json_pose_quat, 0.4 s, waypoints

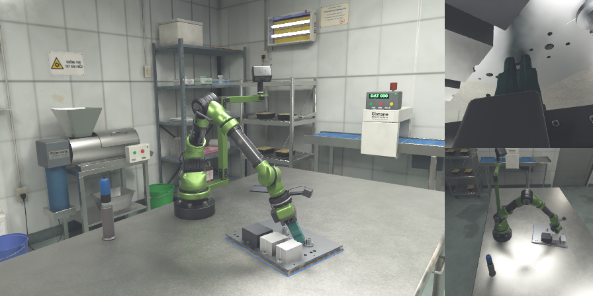R 486 -21 796, 37 21 -90, -51 86 -2, 6. Camera 948 -901 1259, -65 74 -18, 75 66 -2
{"arm": {"position": [0.486, -0.021, 0.796], "rotation": [0.212, -0.261, 0.940, 0.051], "gripper": 0.006}}

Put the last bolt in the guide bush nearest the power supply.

{"arm": {"position": [0.486, -0.021, 0.795], "gripper": 0.000}}
